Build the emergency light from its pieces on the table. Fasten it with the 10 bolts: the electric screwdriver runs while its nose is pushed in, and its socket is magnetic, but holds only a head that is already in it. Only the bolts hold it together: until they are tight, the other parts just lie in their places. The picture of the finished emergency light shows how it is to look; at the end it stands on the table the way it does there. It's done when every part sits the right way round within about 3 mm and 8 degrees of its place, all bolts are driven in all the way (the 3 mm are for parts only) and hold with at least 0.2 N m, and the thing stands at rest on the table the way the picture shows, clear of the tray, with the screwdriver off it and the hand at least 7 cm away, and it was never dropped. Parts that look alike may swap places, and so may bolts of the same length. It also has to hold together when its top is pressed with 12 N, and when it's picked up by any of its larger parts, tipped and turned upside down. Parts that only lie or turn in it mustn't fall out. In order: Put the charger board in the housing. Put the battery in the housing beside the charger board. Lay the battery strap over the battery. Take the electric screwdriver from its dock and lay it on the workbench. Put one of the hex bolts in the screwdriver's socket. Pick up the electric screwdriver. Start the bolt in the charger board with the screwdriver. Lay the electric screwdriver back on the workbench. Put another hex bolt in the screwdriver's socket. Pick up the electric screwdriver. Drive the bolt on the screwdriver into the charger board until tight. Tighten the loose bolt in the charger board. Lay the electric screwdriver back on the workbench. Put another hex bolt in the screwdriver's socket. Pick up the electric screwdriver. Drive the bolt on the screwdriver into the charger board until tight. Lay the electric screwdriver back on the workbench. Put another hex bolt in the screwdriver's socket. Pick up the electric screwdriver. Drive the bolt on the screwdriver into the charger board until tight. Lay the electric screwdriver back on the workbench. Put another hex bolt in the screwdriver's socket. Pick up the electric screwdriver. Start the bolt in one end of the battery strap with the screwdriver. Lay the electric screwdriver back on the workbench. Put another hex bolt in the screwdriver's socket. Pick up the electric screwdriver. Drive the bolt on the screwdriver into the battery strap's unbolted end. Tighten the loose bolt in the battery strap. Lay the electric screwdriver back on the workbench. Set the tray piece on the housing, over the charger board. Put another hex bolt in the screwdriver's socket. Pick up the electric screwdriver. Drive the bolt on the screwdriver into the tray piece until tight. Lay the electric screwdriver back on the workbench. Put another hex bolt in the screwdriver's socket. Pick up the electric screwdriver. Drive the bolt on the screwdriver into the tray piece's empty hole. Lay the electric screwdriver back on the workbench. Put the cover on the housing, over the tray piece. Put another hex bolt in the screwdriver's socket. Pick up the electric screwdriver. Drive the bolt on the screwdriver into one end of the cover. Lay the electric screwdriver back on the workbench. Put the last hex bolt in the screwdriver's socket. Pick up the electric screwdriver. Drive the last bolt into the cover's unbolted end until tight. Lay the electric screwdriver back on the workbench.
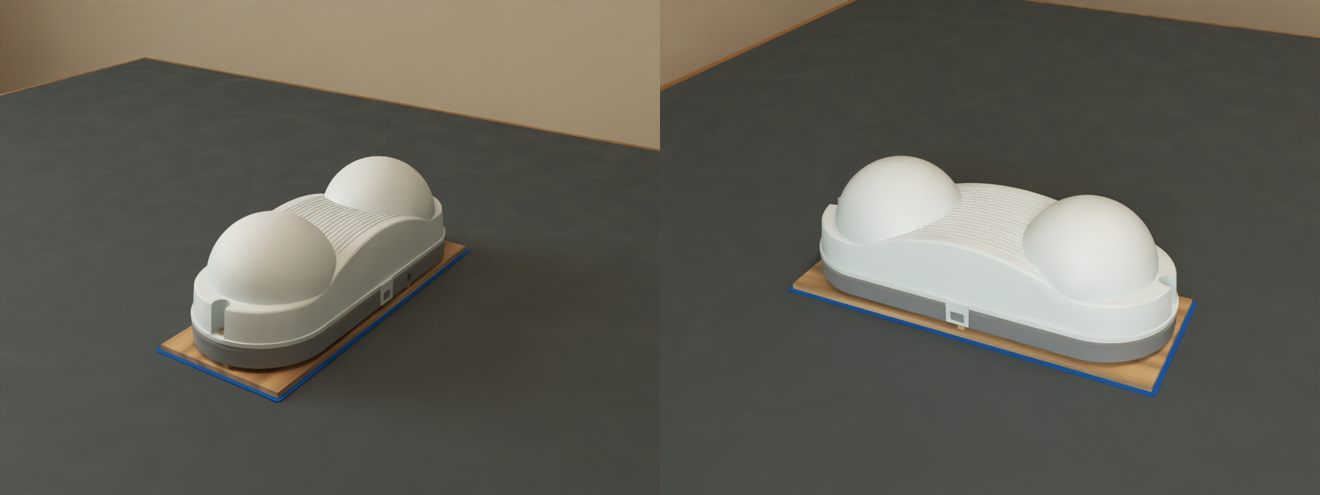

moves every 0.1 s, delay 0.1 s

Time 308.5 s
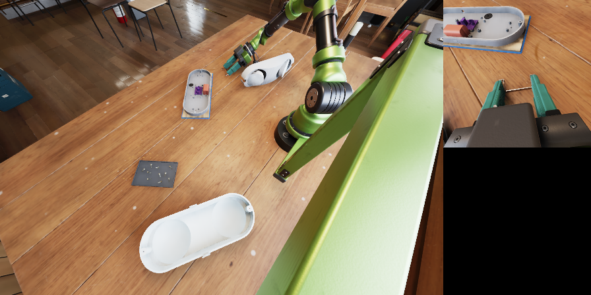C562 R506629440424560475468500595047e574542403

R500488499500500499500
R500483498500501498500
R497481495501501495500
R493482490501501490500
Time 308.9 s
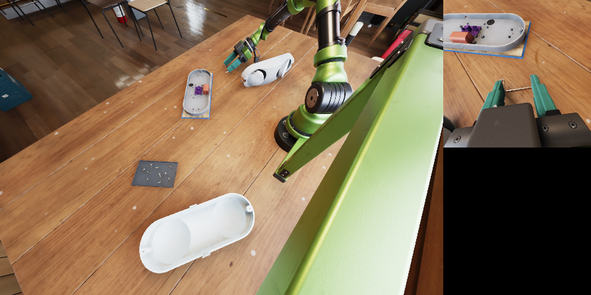C562 R506623439425562476469500595047e574538400

R489485484502502483500
R485489479504504476500
R482492475505505472500
R481493473505505469500
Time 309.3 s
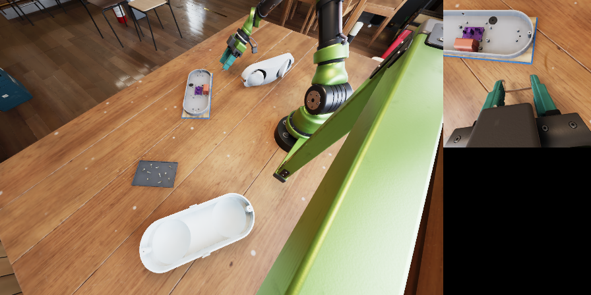C562 R500617431446582482474504596047e563525389

R481494473504505468500
R481494473504505468500
R481496472505506468500
R481499471506506467500
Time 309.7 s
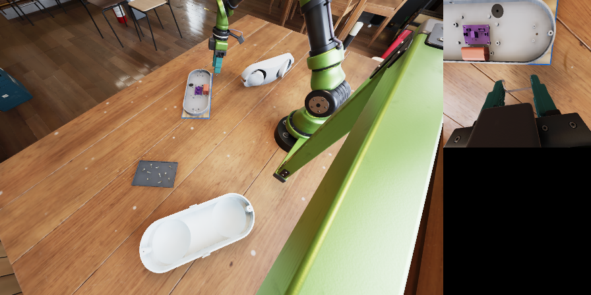C562 R492614419489599490484508598047e543520373

R482500471505505467500
R483501472505505469500
R484502474505505471500
R486502476504504474500
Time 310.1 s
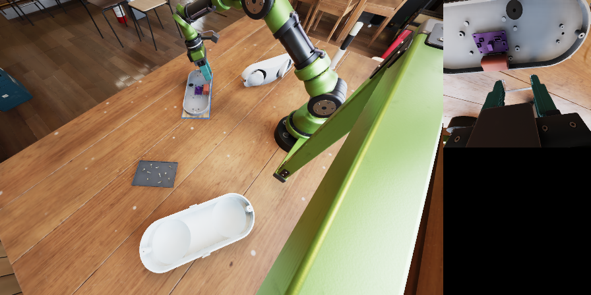C562 R484614406536593498496504600047e522531363

R488502481502503480500
R492503487501502487500
R496503492500502493500
R498501497500501497500
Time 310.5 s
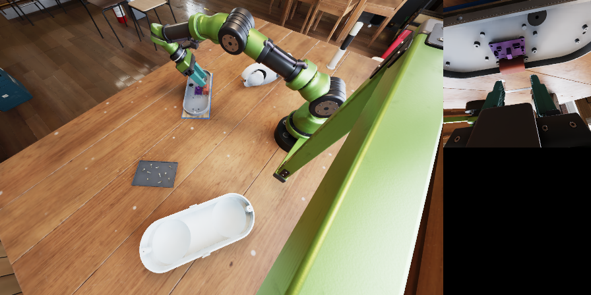C562 R479615399560580499501500600047e509549360

hold
hold
hold
hold
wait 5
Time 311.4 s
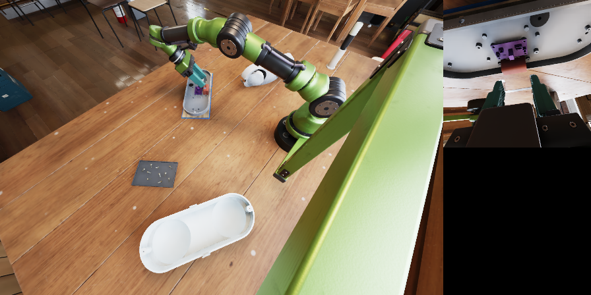C562 R479615399561579499501500600047e508551360

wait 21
R500501499
R500502499
R500502499
R500504500500500501500
R500505500
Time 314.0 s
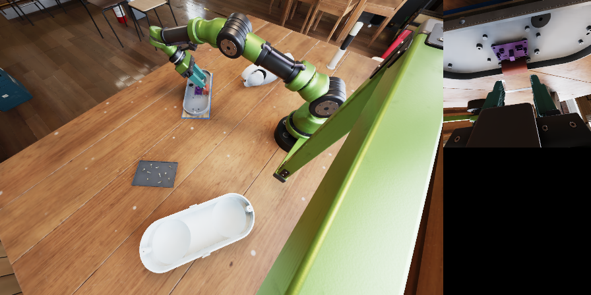C562 R479616398561579499501500600047e508551360

R501505499
R501505499
R500505499500500501500
R500506500
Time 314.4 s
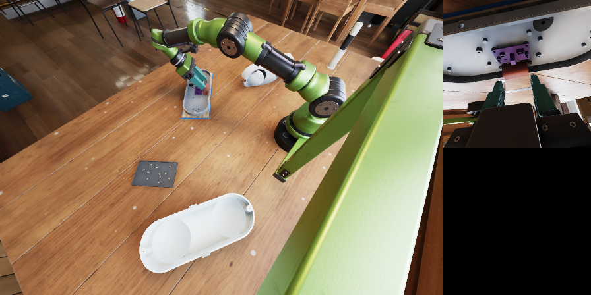C562 R479618398560580499502500600047e508551360

R500505500
R500505500
R499504500
hold
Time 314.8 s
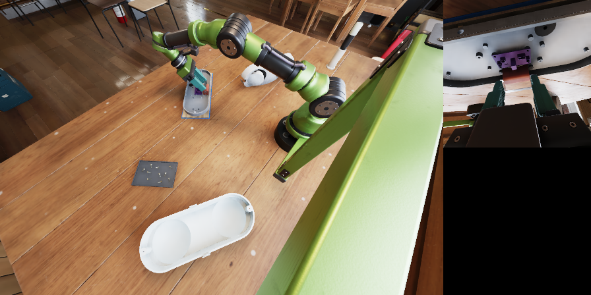C562 R479620398560580499501500600047e508551360

hold
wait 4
R500501500500500500507
hold
R500503499
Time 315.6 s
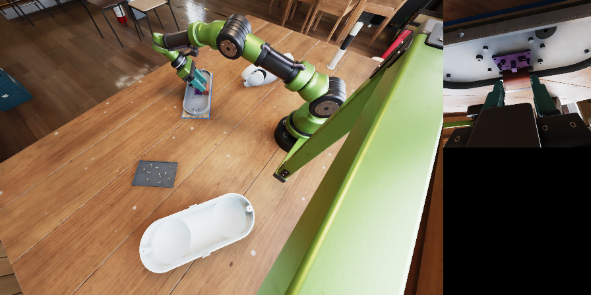C562 R479621398560580499501500600047e508552360

R500504500
R500505500
R500505500
R500505500
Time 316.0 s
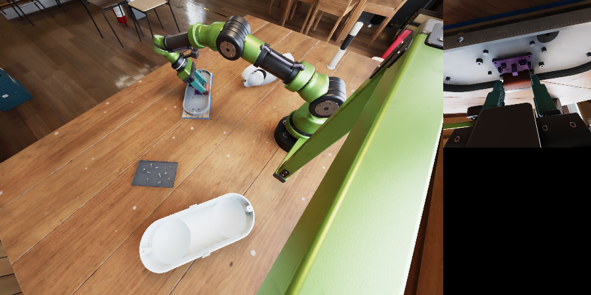C562 R479623398560580499502500600047e508553360

R500503500
R501501500
hold
R500500500
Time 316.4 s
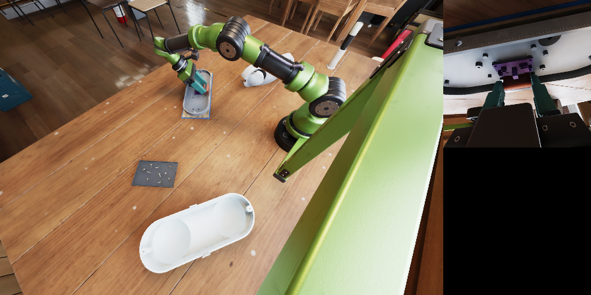C562 R479624398560580499502500600047e507553360

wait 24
R499500501
R499500502500501500500
hold
hold
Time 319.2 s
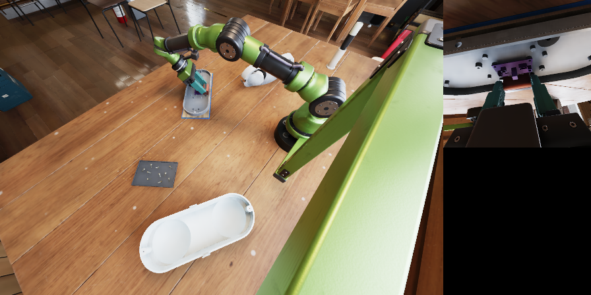C562 R479624398560580498502501600047e507554360

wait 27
R500500499
R500500499500499500500
R500500499
hold
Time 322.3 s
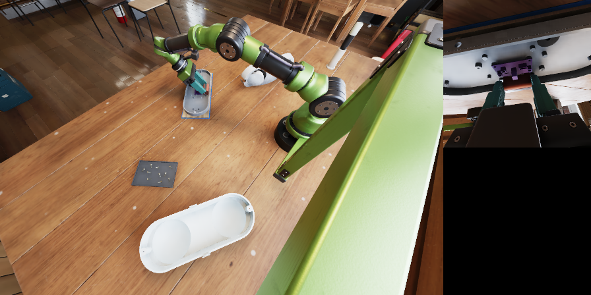C562 R479624398560580499501500600047e507553360

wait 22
R500500500500500500515
R500500500500500500509
hold
hold
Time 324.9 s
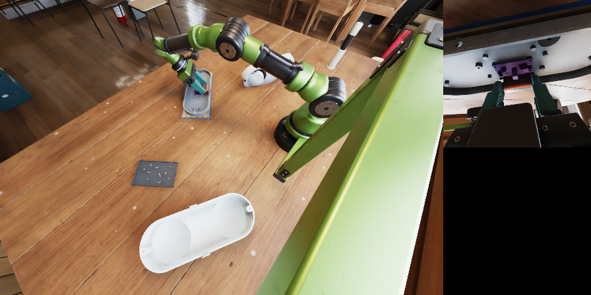C562 R479624398560580499501500600057e507553360

R500500500500500500497
hold
hold
hold
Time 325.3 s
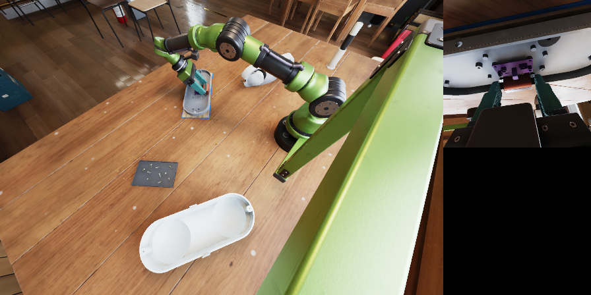C562 R479624398560580499501500600059e507553360

R500500500500500500497
hold
hold
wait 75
R498496500
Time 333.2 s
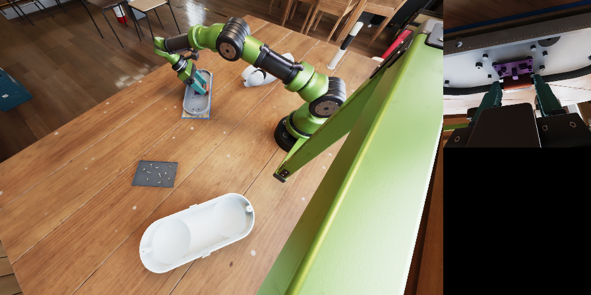C562 R479624398560580499501500600056e507553360

R495492500
R492487500501501500500
R493482500501502500500
R501478503502504500500
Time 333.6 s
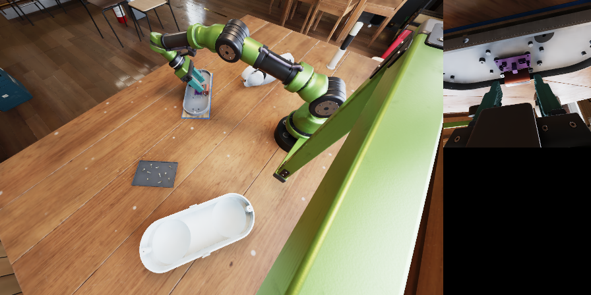C562 R476619398560580499503500600056e507554360

R511476506504507500500
R522475509507511501500
R532475510509513502500
R540476510510515502500
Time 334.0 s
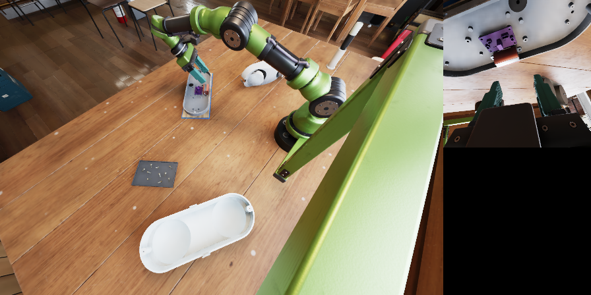C562 R483609401558581498516492598056e510546360

R544477511510517501500e523462490
R544479512511518501500
R544481514511518502500
R545482514511518502500
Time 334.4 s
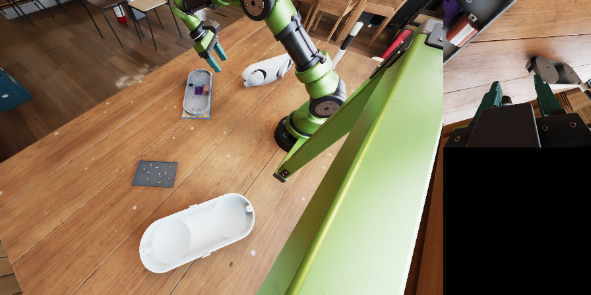C562 R502599406555584496541477588056e521528356

R546483513512518501500
R546484513512518501500
R546485514511518501500
R546486515511518501500
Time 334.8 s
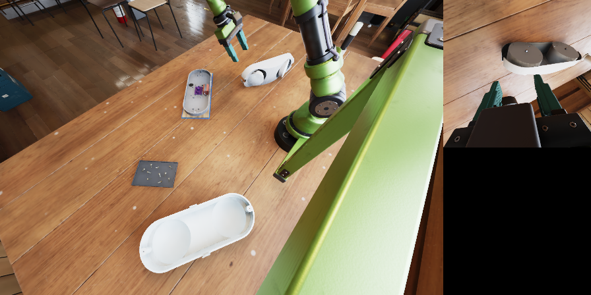C562 R523592412551586496564465568056e532517353

R546487515512518502500
R547488515512519502500
R547489515512519501500
R547490515512518501500
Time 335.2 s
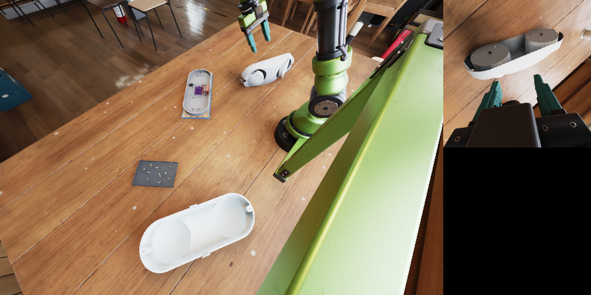C562 R544586419548588498581457539056e542511352

R548490514512518502500
R548492513512519502500
R549494513512519502500
R549494514512519502500e509498503
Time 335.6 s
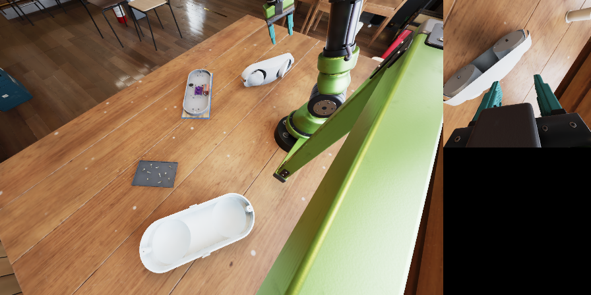C562 R565582425545589500589455506056e551507352

R549495515512519501500
R548496516512519501500
R549496515512519502500
R550497515513518502500
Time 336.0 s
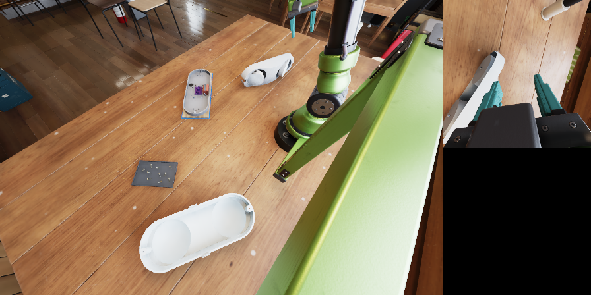C562 R587580432543590504587460471056e554507355

R551499515513518502500
R550502515512519502500
R550504515512519501500
R550505515512519501500
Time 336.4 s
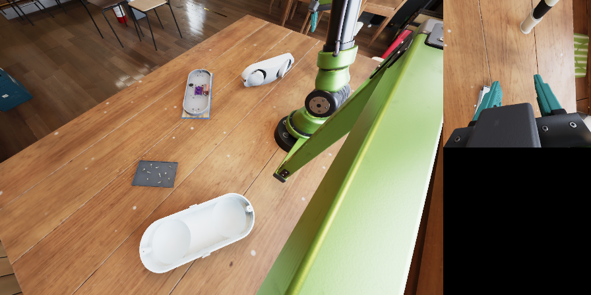C562 R610580438542590508575471441056e557509363

R549505515513519502500
R548507515513518502500
R545509514512517501500
R541510513510515501500
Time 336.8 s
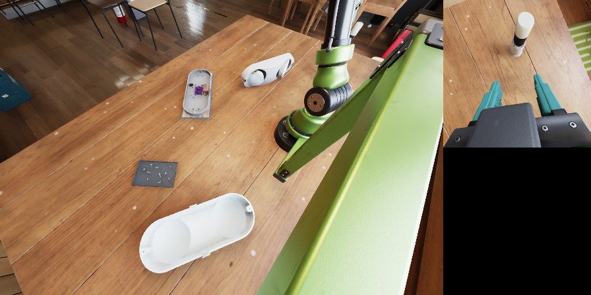C562 R632583445543589513554486417056e562514375

R536510512509513501500
R527509510507510501500
R519508507506507501500
R513506505504505501500
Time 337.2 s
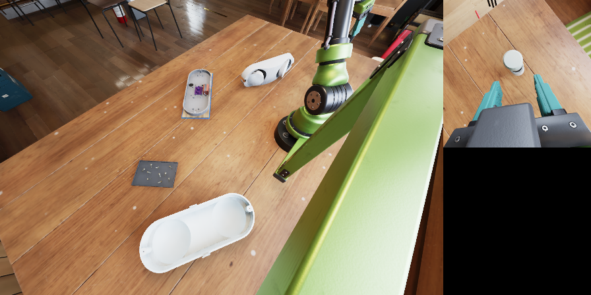C562 R647587449544589515538497407056e569520384

R508504503502503500500
hold
hold
hold
R500500500
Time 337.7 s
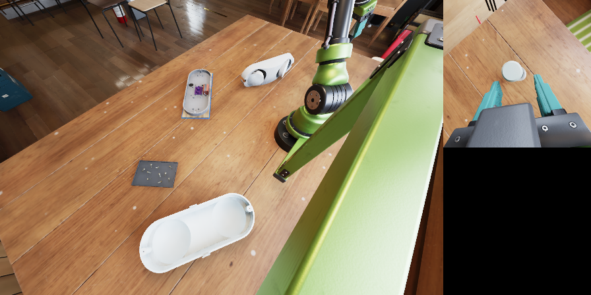C562 R650588450544588516534500406056e572521386

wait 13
R501504501
R502508502
R505513503
R507517504
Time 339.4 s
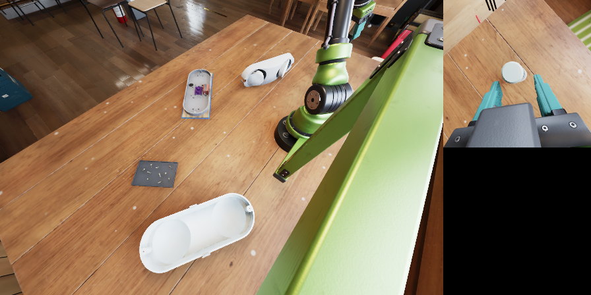C562 R651591451544588516534500406056e572522387

R507518504
R506517502
R505514502
R505512501
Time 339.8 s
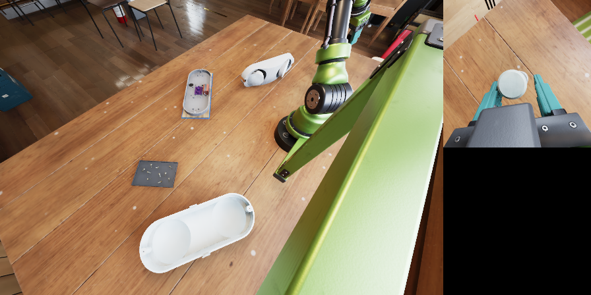C562 R654598452544588516534500406056e574526391

R504508501
R502505501
R501503501
hold
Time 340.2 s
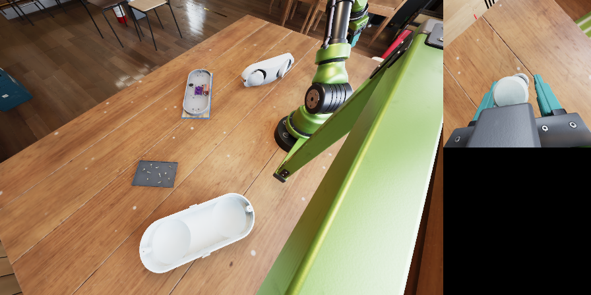C562 R655602453544588516534500406056e576527393

hold
R500500500500501500460
R500500500500501500460
R500500500500500500460
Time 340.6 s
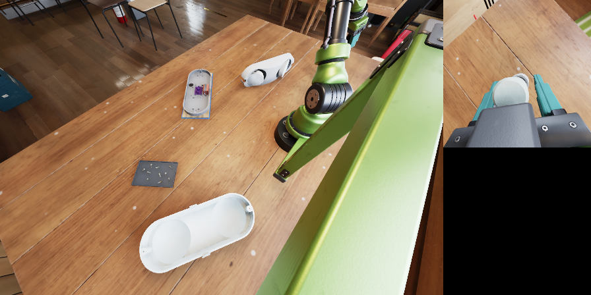C562 R655602453545588516534500406056e576528393

hold
hold
R500500500500500500460
hold
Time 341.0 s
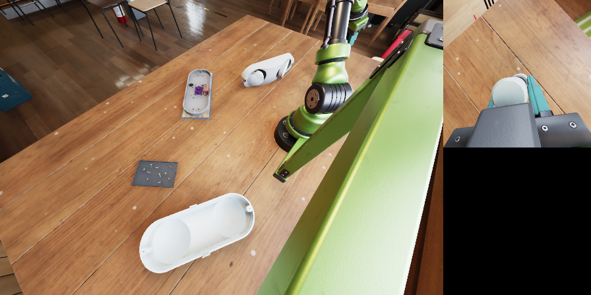C562 R655602453545588516534500406034e576528393

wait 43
R500498500
R500495500
R500491499
R500488499
R500486500
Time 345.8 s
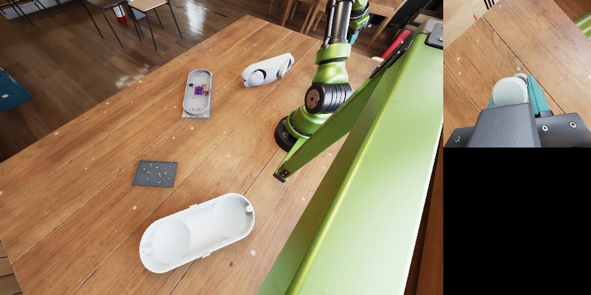C562 R655600453544588516534500406034e576527392

R500485500
R500485500
R500485500
R501486500
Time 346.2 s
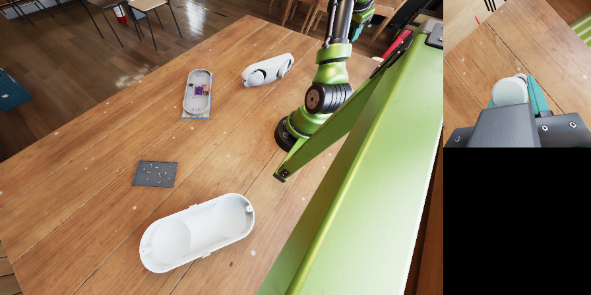C562 R655594452544588516534500406034e576525391

R501486500
R500486500
R500486499
R500486500
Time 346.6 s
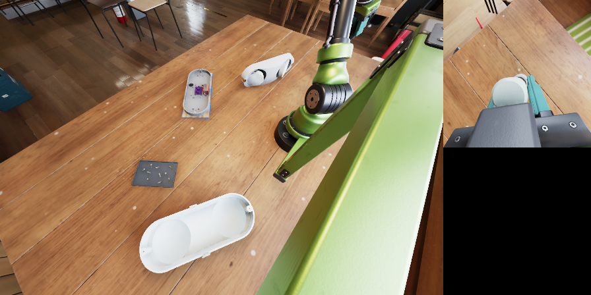C562 R655588452544588516534500406034e576524389

R500486500
R501487500
R501487500
R500486500
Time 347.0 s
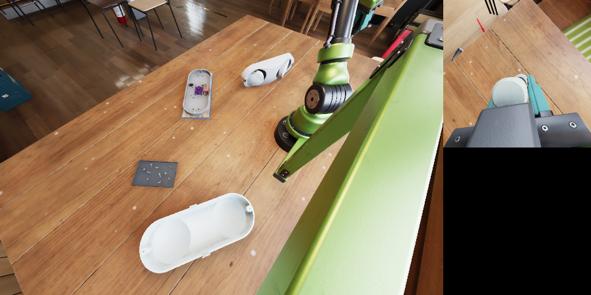C562 R655582452544588516534500406034e576522388

R499486500
R498487499
R496488497500500501500
R490491493499500504500
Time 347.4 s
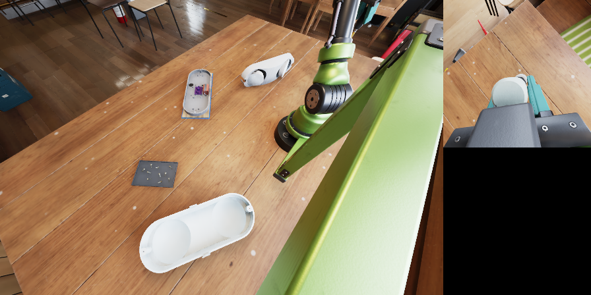C562 R655577452544588516534500406034e576521387

R483495488497500508500
R472501481495499512500
R463505475494499515500
R458508471493498517500
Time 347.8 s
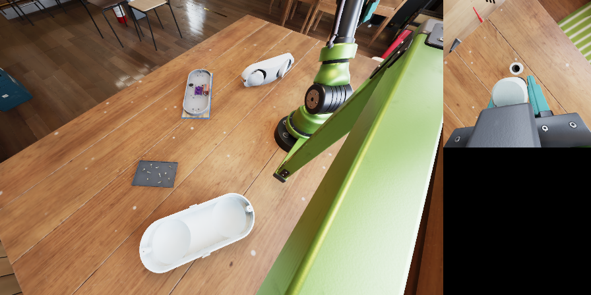C562 R647575447534593513534500406034e576517382

R455509468493497518500
R454509466493497517500
R454509465492496517500
R455509465492495517500
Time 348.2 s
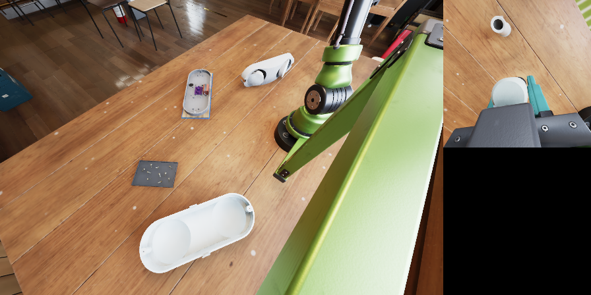C562 R628579433508600504538501407034e574510372

R455509466492495516500
R456510467492494515500
R456510468492493515500
R456509467492492514500
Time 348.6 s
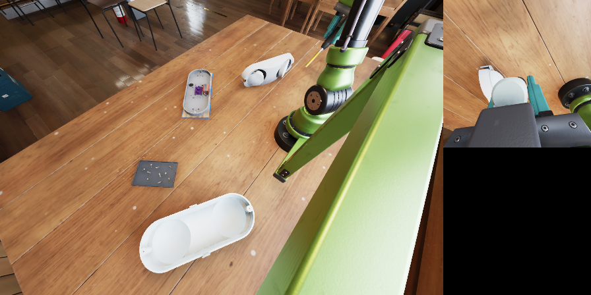C562 R609583418485599492545500411034e574506362

R455509467492491513500
R456510468492491513500
R457510467491490512500
R457509466491489511500
